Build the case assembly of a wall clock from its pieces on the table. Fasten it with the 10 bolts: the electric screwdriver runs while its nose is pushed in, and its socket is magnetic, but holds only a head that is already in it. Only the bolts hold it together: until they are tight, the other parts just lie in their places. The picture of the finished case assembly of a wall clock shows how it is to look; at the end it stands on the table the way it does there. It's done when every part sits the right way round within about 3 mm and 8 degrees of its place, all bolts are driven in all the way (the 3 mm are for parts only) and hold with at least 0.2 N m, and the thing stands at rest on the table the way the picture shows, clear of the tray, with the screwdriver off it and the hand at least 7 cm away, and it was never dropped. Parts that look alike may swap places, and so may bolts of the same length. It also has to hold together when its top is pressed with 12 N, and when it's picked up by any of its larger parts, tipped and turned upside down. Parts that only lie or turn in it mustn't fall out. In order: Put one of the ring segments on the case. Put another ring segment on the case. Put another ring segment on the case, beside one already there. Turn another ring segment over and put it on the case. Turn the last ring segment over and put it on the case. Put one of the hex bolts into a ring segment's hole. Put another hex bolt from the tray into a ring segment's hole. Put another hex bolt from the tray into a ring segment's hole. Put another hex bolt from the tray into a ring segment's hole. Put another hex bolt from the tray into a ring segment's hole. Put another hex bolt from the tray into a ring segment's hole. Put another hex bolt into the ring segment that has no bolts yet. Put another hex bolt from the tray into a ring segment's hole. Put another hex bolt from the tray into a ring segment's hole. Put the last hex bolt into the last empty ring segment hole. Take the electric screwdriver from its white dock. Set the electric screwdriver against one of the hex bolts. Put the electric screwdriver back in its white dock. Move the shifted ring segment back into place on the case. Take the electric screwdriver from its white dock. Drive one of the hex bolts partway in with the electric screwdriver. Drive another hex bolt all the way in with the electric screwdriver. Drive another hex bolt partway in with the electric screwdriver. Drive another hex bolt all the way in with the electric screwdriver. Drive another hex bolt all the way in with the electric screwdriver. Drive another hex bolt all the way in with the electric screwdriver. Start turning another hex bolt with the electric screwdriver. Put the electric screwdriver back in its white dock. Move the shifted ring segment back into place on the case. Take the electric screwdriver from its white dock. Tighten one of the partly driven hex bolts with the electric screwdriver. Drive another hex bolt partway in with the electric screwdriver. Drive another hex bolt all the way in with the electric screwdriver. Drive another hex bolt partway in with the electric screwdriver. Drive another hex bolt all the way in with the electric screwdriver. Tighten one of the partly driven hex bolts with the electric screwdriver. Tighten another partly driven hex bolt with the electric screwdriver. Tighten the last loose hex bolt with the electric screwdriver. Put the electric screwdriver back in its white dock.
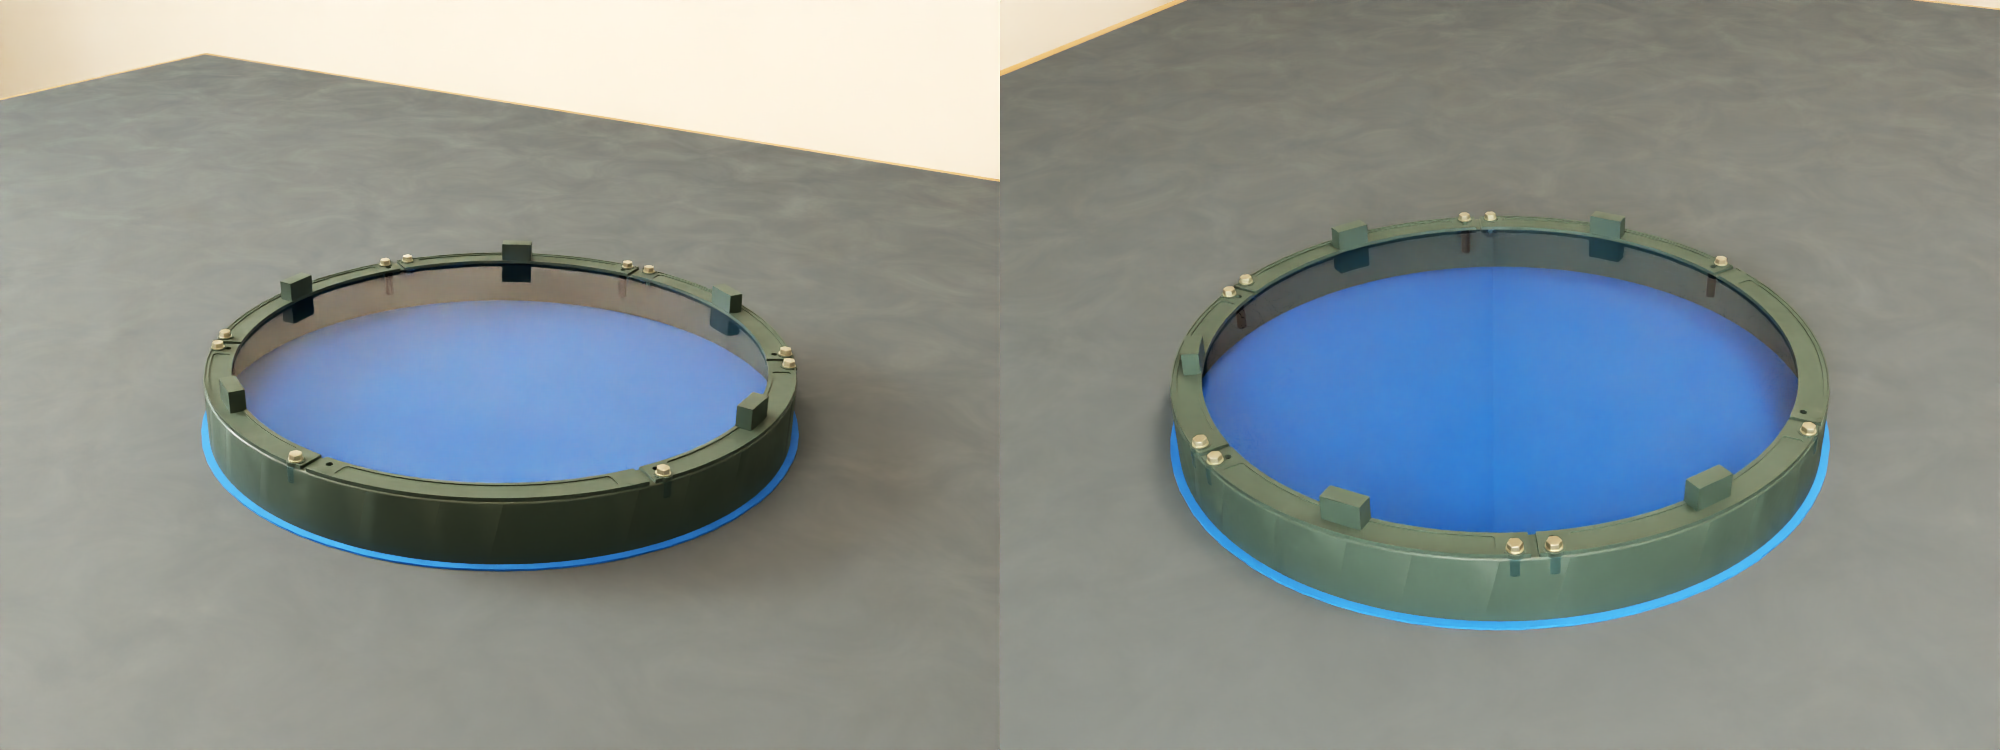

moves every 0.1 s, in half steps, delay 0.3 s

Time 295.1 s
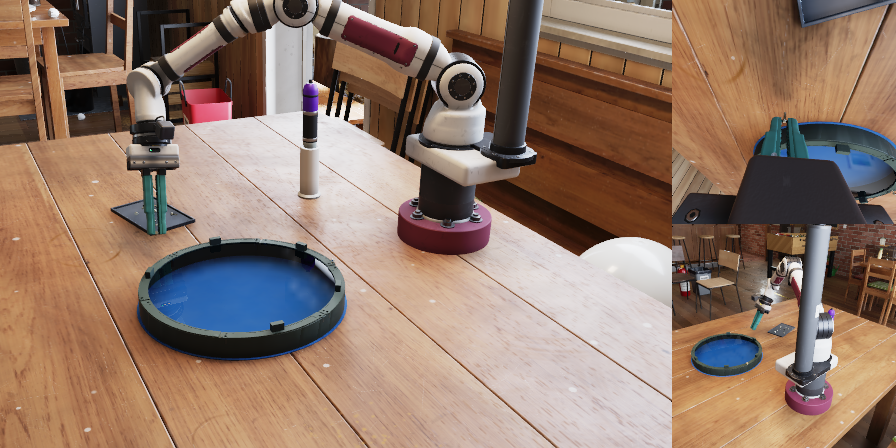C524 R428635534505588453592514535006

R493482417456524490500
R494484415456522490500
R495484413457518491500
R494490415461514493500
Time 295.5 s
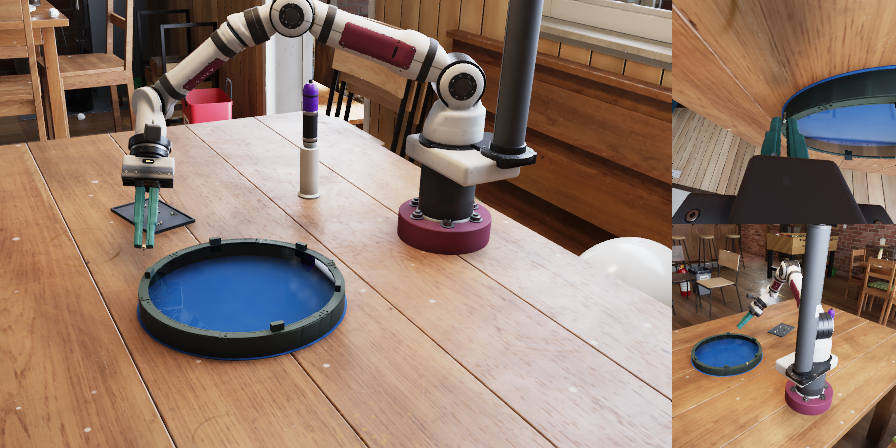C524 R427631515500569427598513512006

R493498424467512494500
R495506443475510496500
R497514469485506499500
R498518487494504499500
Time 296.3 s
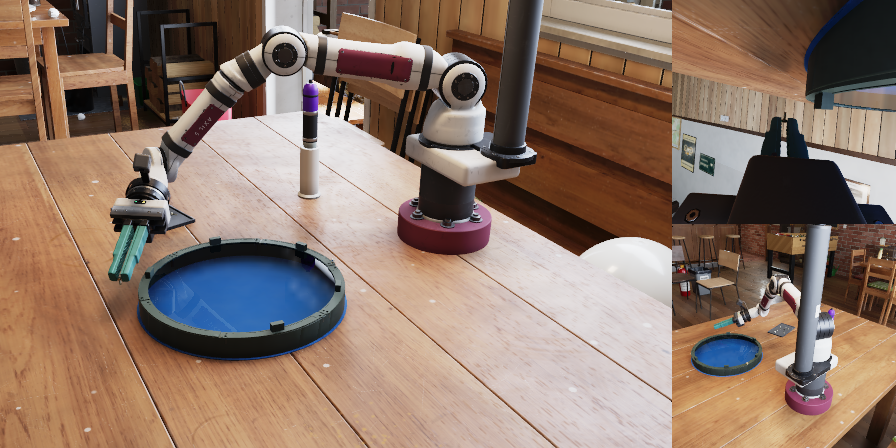C524 R424630488491534406600504491006

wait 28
R505500498
R516500495
R526502494
R531504494
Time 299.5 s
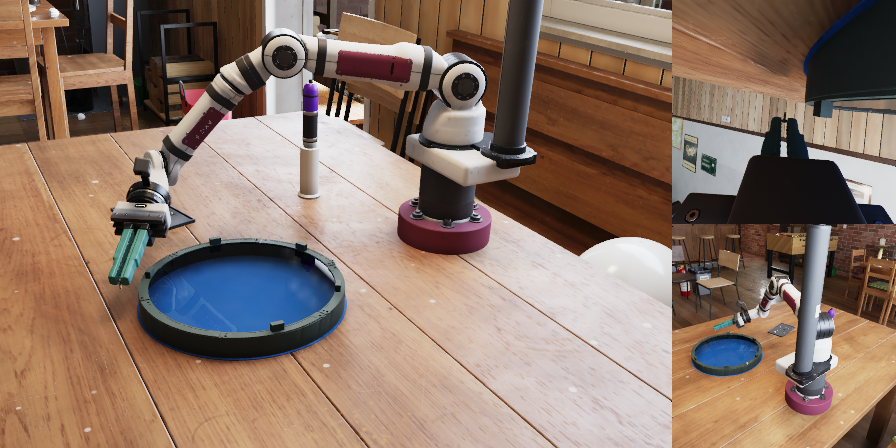C524 R424631488490534406600504491006

R528504495
R522506494
R514508496
R507508499
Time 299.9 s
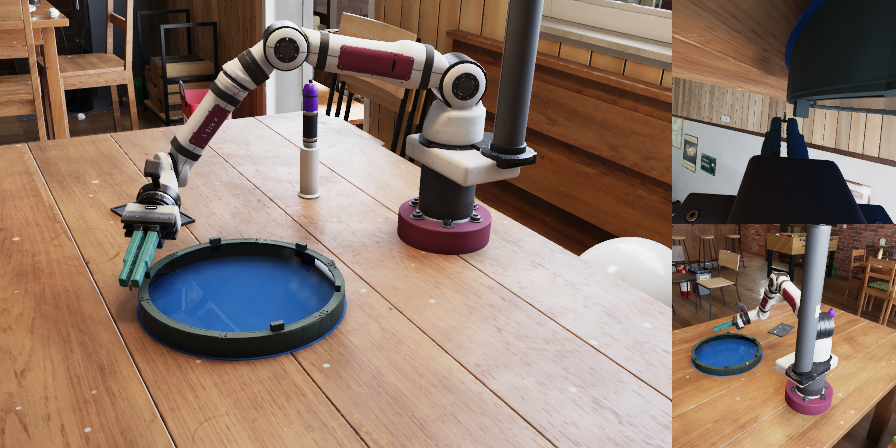C524 R429631487489534406599504490006

R503508499
R500506500
R498504499
hold
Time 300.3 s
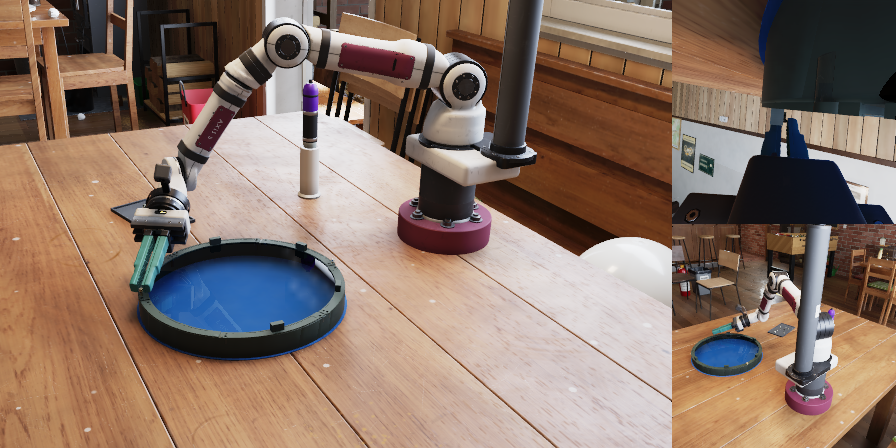C524 R432633486490534406600504491006

R499500497
hold
R501500498
R502502501
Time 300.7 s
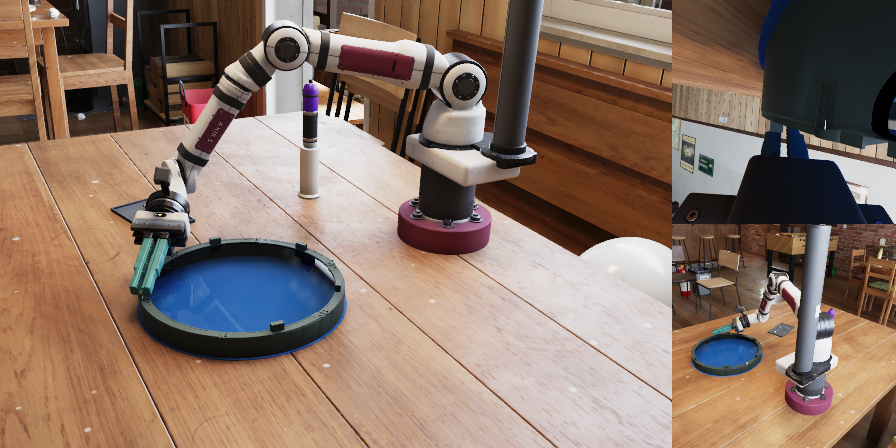C524 R432634486490534406600504491006

hold
hold
hold
hold
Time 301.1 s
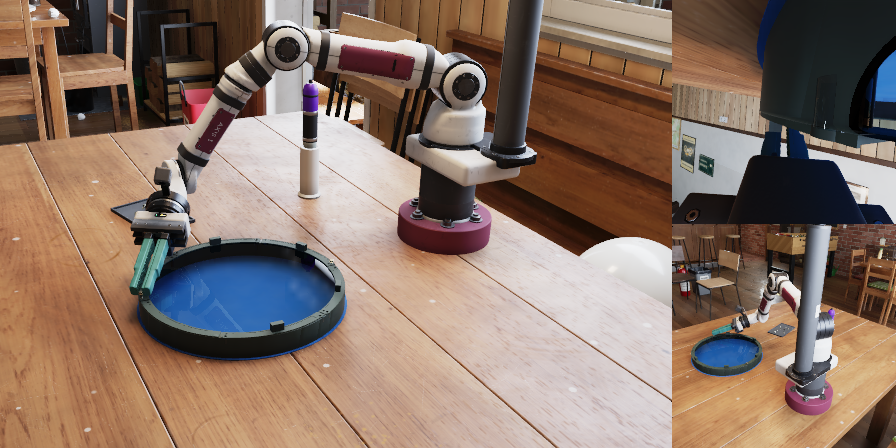C524 R432634486490534406600504491006

hold
hold
R500502500
hold
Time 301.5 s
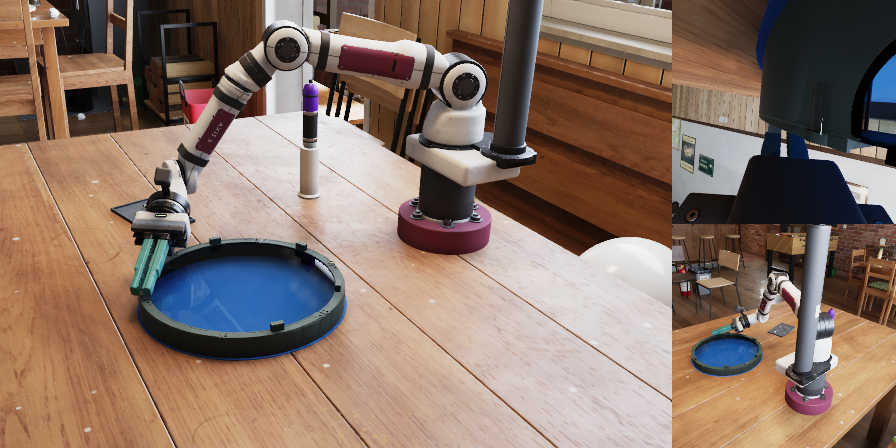C524 R432634486490534406600504491006

R500502500
hold
hold
hold
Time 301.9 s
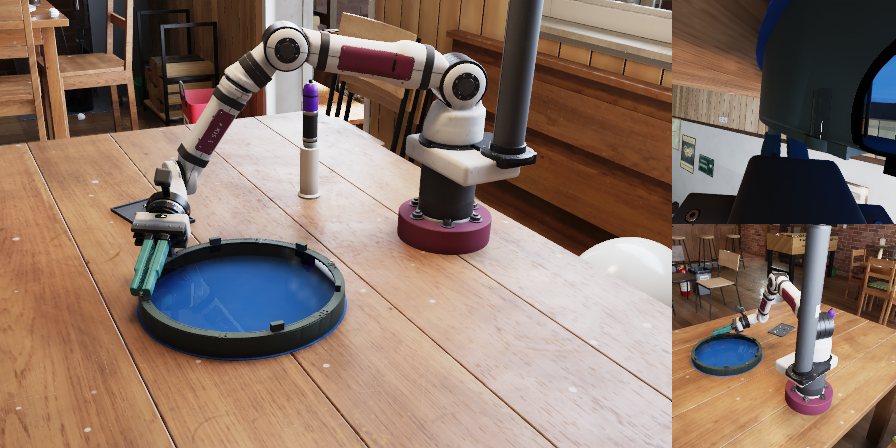C524 R432634486490534406600504491006

hold
hold
hold
hold
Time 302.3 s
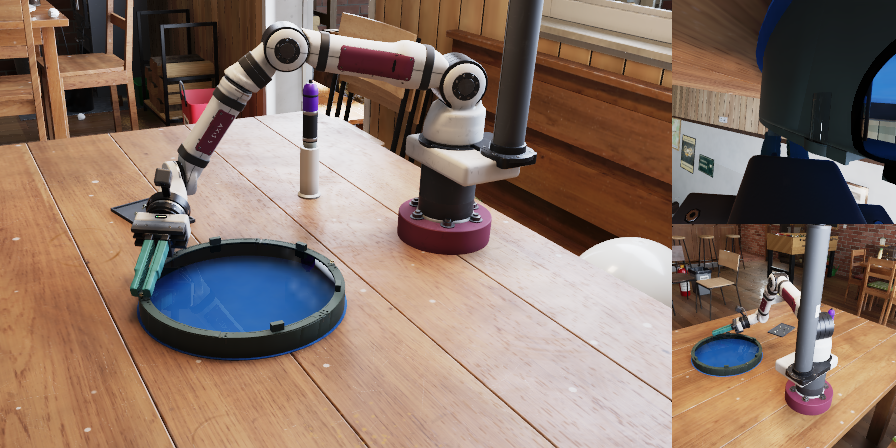C524 R432634486490534406600504491006

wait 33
R498500499500500500514
R498502499500500500505
hold
R500500500
R500498500
R500496500
R499492502
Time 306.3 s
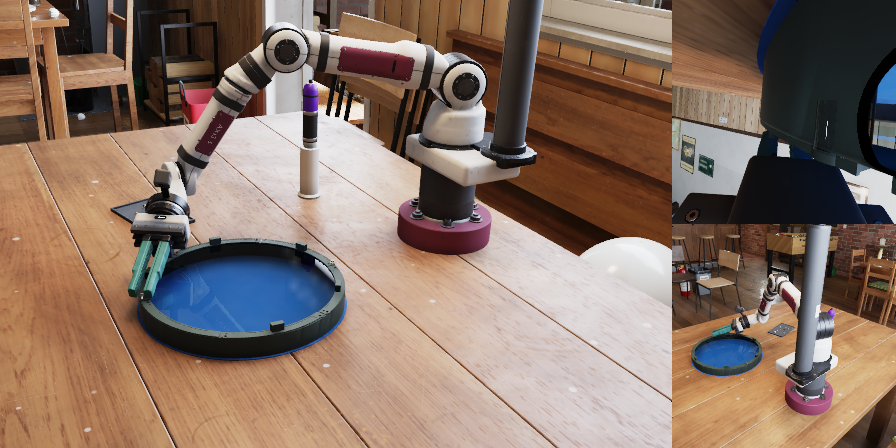C524 R432634486490534406600504491011

R497484510502498501500
R491478525504496505500
R481484549511492508500
R471494571518492510500
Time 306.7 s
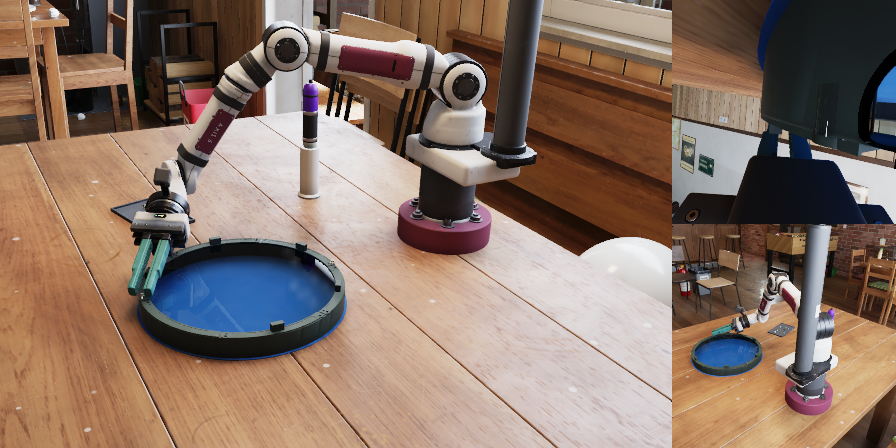C524 R432633486490534406600504491011

R463500582522492510500
R460506587527490512500
R462510591531486514500
R468510594534482514503
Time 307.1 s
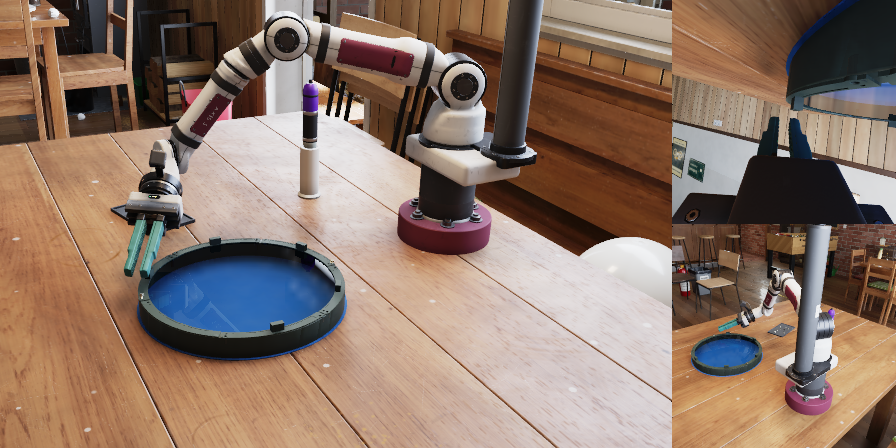C524 R428631496492540409599509496011

R473510592536480513500
R478512591538478514500
R484512589538476514500
R486512590540476515500
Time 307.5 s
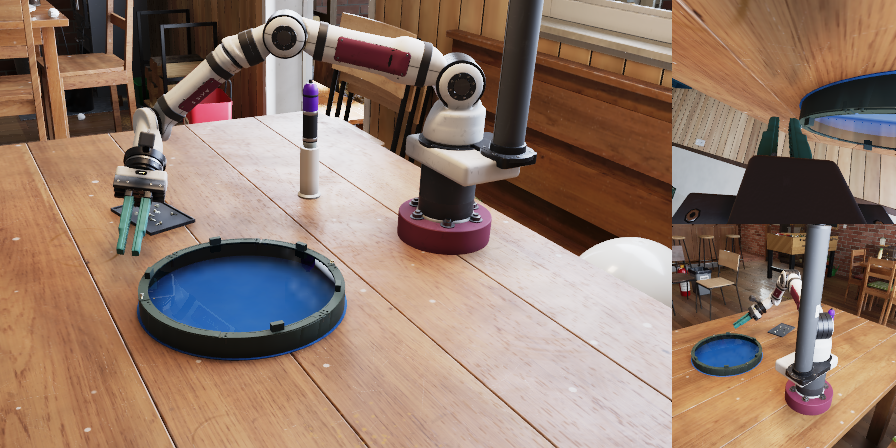C524 R421632515496558419598518509011

R486512593541476513500
R488510594541476513500
R490510595541476513500
R493508596541476513500
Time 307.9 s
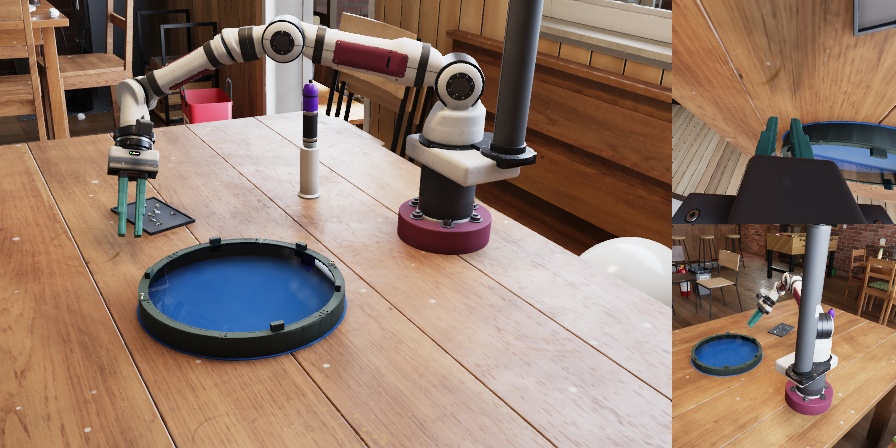C524 R417635535501578438593522530014

R495508597541476513500
R499506599541478513500
R502506601539482512500
R505506600537486511500
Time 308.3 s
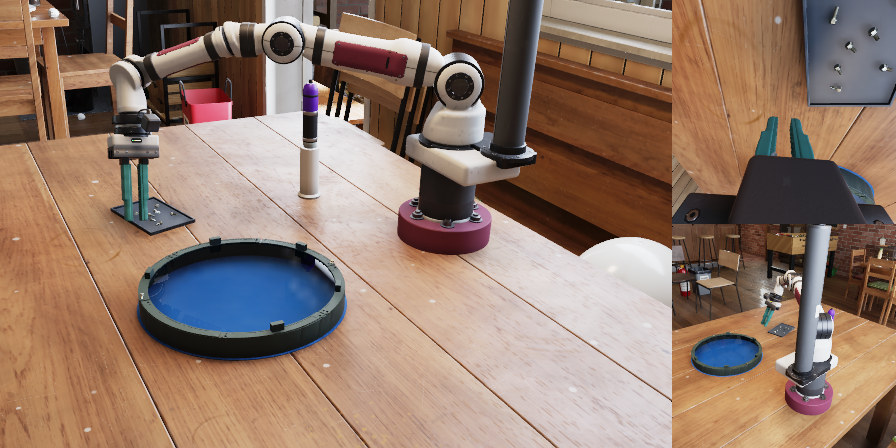C524 R415637556502593463583519552014

R505508591532490508500
R505510575526494507500
R503514549518496505500
R501518523
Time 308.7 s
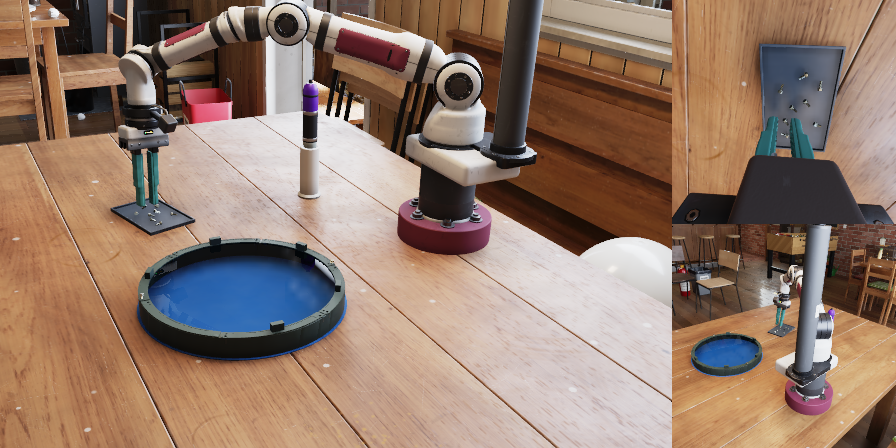C524 R416639578497599489574510566014

R501514507504498500500
R501508503
hold
hold
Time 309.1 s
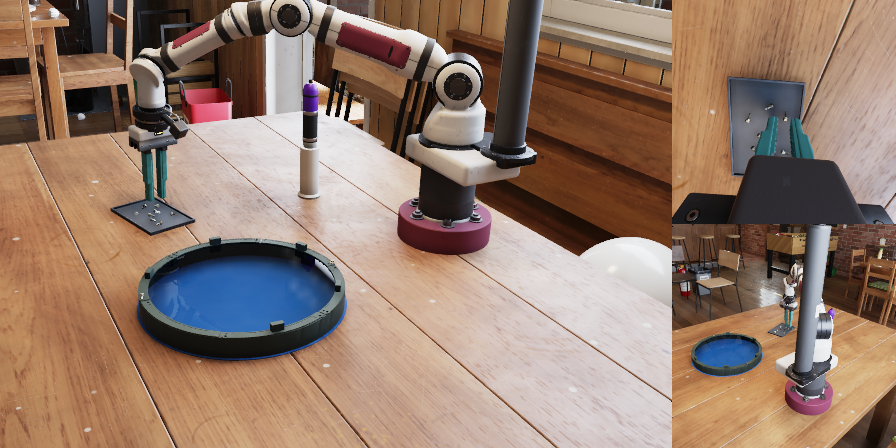C524 R416642589493600502572504569014

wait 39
R500500500500500500496
R501502498
hold
R505508496
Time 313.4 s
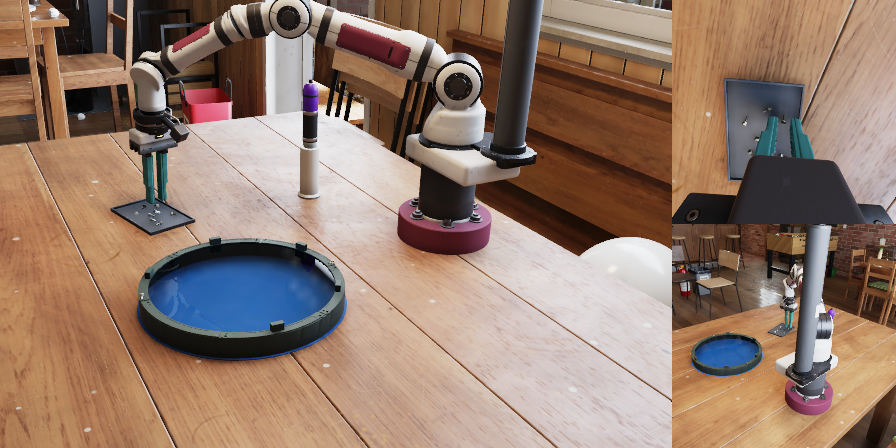C524 R416643589493600503571503570014

R508514493
R506516494
R502512496
R501508498
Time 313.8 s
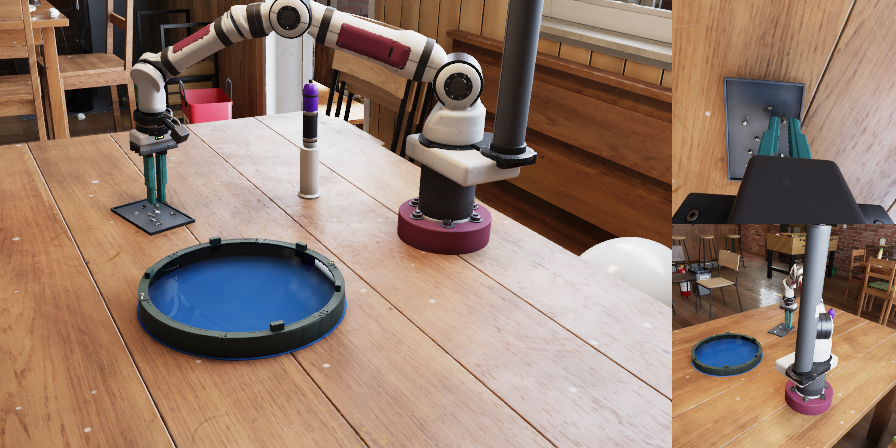C524 R417643589493600503571503570010

R500504500
hold
R500502500500500500490
hold
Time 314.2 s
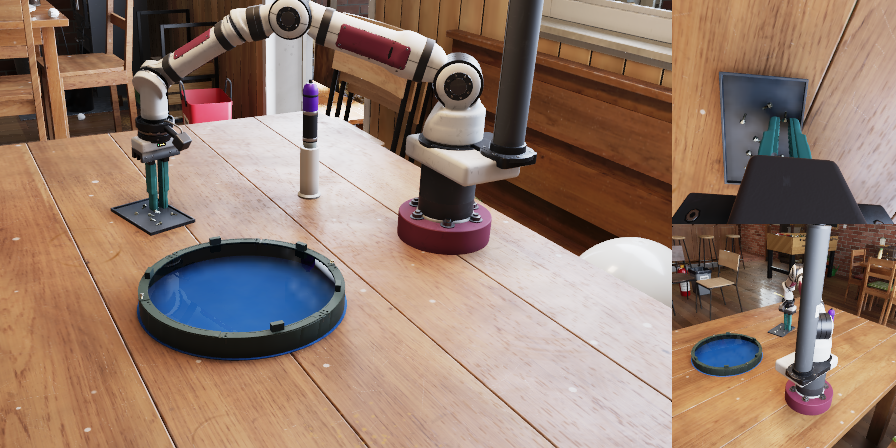C524 R417646588493600503571503570010

hold
hold
hold
hold
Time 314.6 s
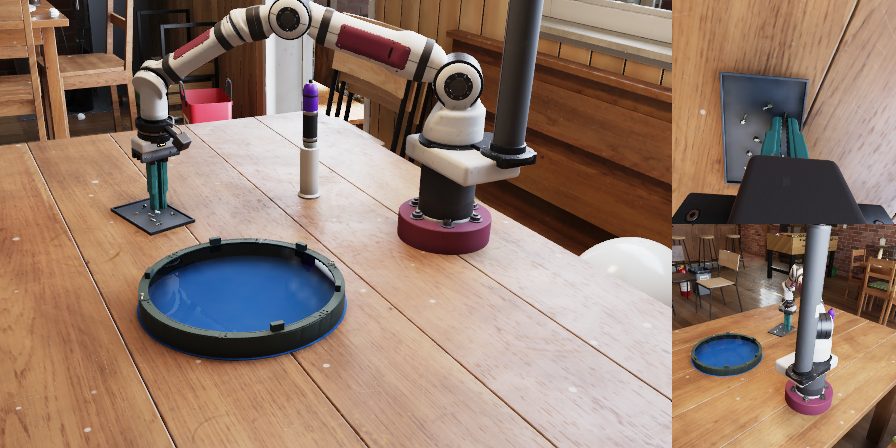C524 R417646588493600503571503570006

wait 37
R502498501
R502492501
R506480494497500496500
R515470485494500490500
R532470465490498481500
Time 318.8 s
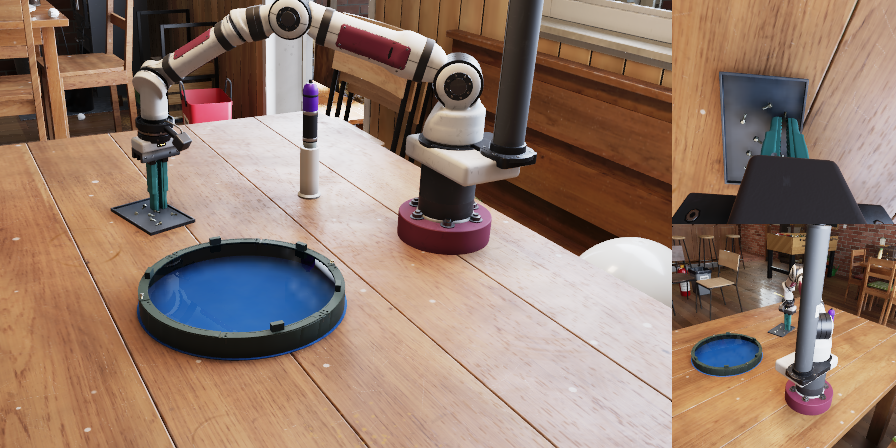C524 R418646588493600503571503570006

R549474447483496473500
R559480437474496463500
R565482430471498457500
R567482427467500455500
